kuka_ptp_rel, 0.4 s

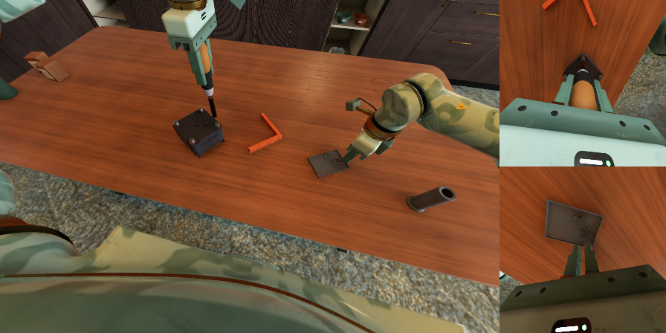R joints 91 45 -88 103 -130 100 -32, 517 -205 61, 2 4 -100, 86 -51 0, 9. L joints 120 42 -91 98 145 -122 8, 522 209 253, 0 1 -100, -100 0 0, 34. Torso joints 226. Base. Head 14 60. Camera 181 16 482, 48 12 -87, 24 -97 0

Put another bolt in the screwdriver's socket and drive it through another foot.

R: PTP_REL {A1 -1.91, A2 -2.93, A3 -0.51, A4 -2.93, A5 -0.94, A6 -1.93, A7 0.58}
R: GRIP(9.5)
L: GRIP(0.4)
